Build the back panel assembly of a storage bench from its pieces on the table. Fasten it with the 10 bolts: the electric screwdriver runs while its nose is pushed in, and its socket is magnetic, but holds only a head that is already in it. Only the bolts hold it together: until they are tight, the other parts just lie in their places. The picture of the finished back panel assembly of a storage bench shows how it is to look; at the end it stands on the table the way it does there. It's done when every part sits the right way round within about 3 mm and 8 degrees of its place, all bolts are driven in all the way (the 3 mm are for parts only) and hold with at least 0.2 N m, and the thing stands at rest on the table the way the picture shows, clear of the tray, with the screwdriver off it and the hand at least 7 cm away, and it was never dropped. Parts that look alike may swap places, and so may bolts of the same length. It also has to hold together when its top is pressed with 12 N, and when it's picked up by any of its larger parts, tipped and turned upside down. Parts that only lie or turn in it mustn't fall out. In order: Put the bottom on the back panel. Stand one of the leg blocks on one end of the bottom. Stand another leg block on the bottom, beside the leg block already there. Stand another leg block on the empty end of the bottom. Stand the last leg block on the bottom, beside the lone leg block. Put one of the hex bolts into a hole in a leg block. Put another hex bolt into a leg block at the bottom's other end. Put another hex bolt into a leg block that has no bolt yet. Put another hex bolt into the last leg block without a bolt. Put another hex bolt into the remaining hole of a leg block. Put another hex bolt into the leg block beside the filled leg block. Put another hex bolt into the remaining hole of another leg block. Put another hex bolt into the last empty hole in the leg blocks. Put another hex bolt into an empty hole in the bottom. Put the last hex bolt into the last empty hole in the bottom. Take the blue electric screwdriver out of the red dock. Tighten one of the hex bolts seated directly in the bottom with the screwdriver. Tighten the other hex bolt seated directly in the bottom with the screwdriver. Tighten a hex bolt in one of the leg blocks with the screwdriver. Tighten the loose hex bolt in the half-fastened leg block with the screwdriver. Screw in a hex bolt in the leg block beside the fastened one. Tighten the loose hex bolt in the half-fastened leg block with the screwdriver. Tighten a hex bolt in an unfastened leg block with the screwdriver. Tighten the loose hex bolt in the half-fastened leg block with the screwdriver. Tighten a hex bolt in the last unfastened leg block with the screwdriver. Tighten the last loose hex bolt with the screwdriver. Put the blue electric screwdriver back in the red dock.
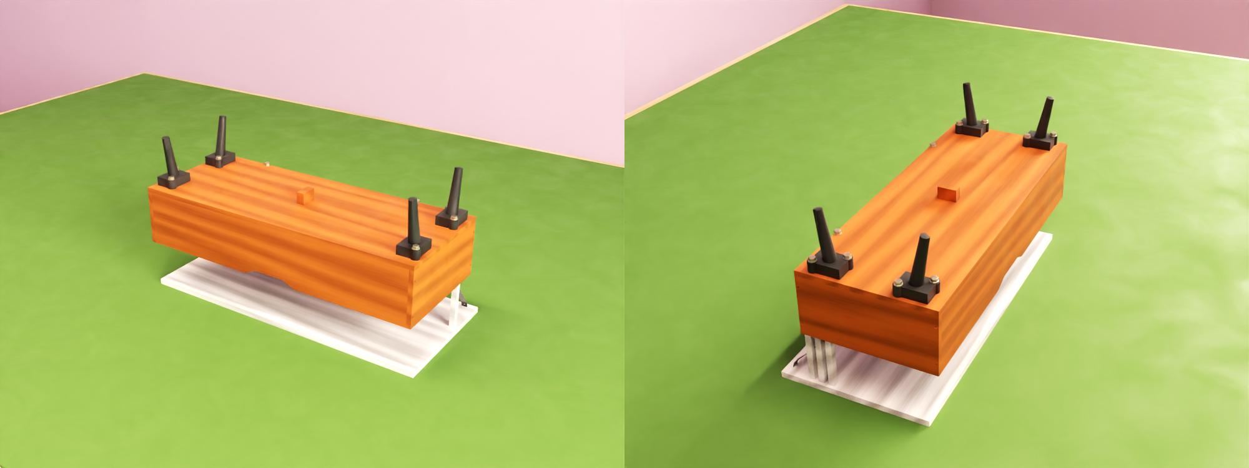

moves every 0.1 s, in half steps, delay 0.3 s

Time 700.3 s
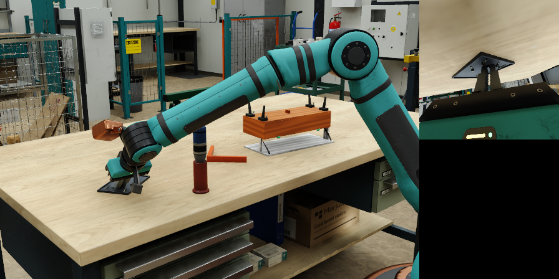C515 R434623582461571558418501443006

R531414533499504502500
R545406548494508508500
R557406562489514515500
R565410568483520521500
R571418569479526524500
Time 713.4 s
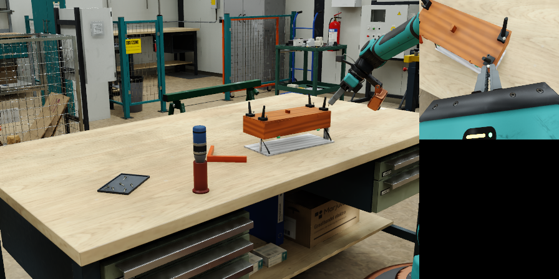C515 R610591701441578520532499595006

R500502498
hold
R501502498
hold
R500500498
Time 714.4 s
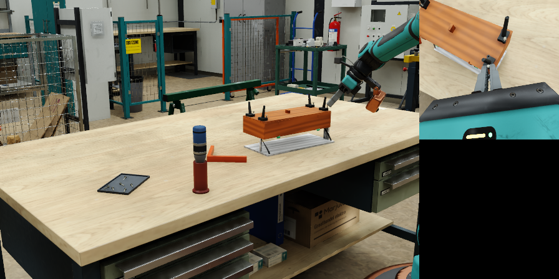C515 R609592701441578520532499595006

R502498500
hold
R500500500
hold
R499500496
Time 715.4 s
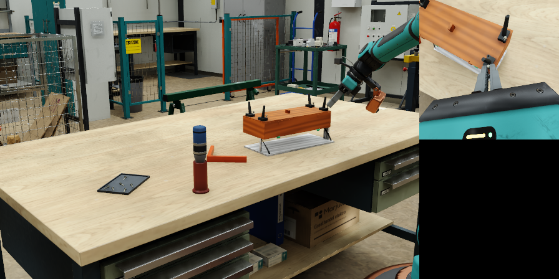C515 R609593701441578520532499595006

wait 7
R500500498
R501502498
R501504498
R501504498
R500504498
R500504498
R500502498500500500514
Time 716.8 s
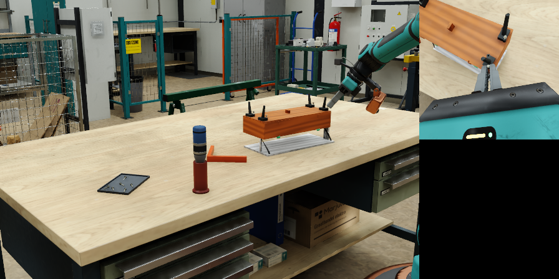C515 R609594701441578520532499595006

R500500498500500500505
hold
hold
hold
hold
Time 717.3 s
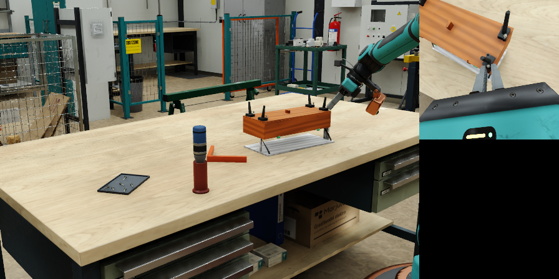C515 R609595701441579520532499595011

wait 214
R501496498
R505490497
R509478496
R510460489
R507444480
R492428461502496500500
R477418444505488497500
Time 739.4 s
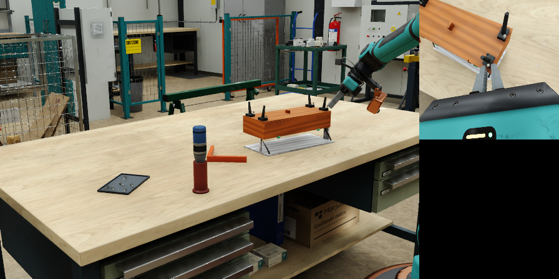C515 R610591700441578520532499595011

R459418430513472493500
R448428426518458489500
R443442430521446486500
R443454436523442486500
R441462439524440488500
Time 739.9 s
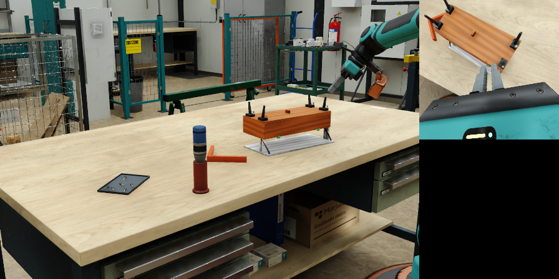C515 R605575688442580517518492598011

R439466439524440490500
R437470440523440492500
R435474440521438493500
R431480441521438495500
R429480442521438495500
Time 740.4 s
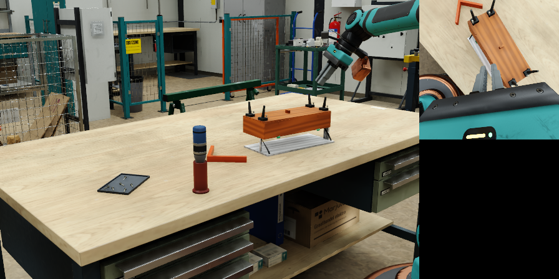C515 R591566675445583507471474592011

R427484440522438497500
R427486440520438499500
R423490441519438501500
R424490443519438501505
R422494445517438502500
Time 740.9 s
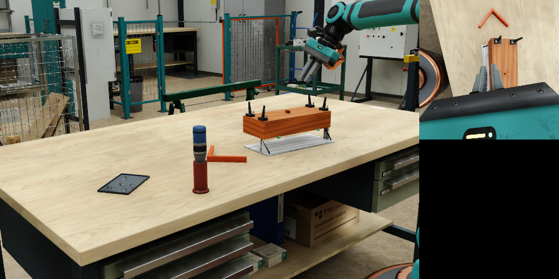C515 R574563661449586495431462561011

R421496448517438504500
R419498448516438506500
R418500446516438506505
R419502448517438508505
R417506451515438509497
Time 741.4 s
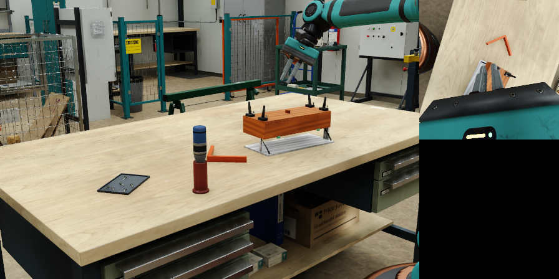C515 R556562649453587484412455515011

R418508453515436511500
R416510453514436513500
R416510455514438515500
R414514456512438515500
R413514456510438516500
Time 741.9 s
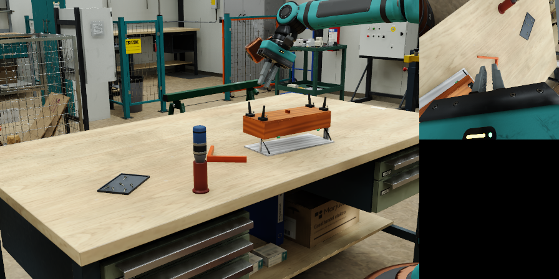C515 R537563638459587474420451465013

R413518456510438516500
R413520458509440518500
R415522460509440520500
R414522464507440521500
R415524466508438523500
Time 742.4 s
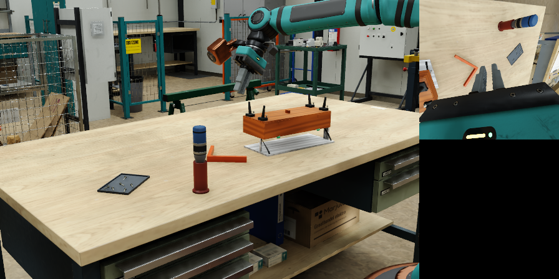C515 R517567628464586463453450428013

R415524466506440523500
R417526465506440525500
R417528465504440526500
R415530468505440528500
R415532468503442528500
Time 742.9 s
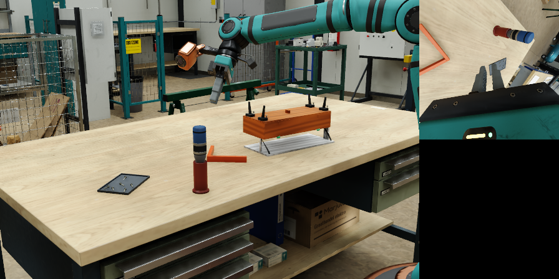C515 R495574619471583453506452412013

R416532470503442528500
R418534471502442531500
R419536473502442531500
R421538475500444533500
R421538475500444533500
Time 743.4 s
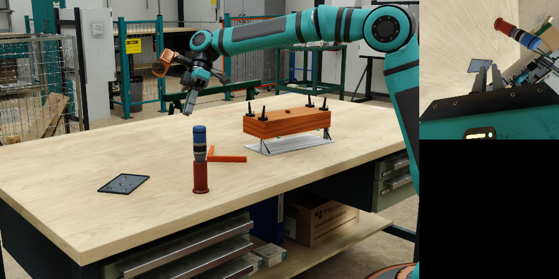C515 R477581613477580444551461423013

R424542476498446533500
R422544477499446535500
R422548477497446536500
R418552477497448536500
R414562477496456532500
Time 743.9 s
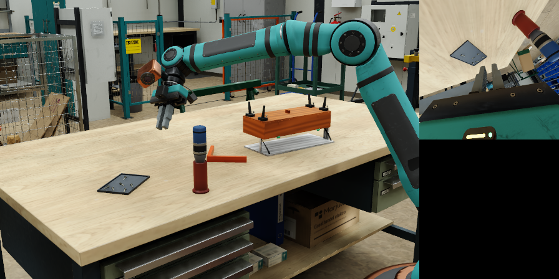C515 R459591607483575436586480454013

R414568477496466526500
R425572482498478515500
R441568486
R463556491
R480542495
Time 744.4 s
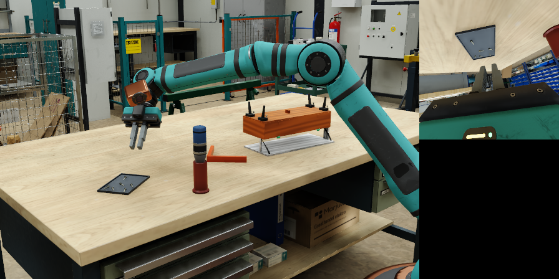C515 R438607602489570430599501486013

R493528498
R500518498
R502508500500500502500
hold
hold
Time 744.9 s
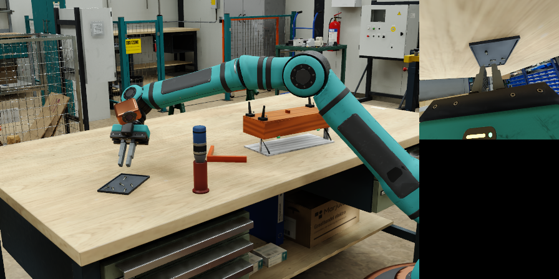C515 R434616601489570430599502486013

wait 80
R502500500
R504508499
R504518499501500498500
R506524499
R504524499
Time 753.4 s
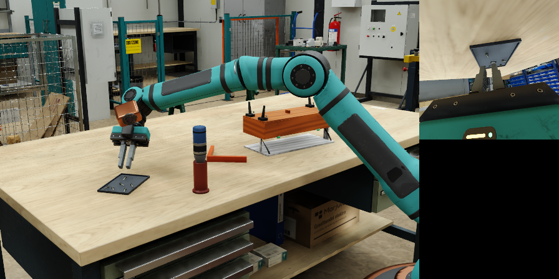C515 R434616601488570430599502486013

R504518499
R502510500
R502504500
R502502500
hold
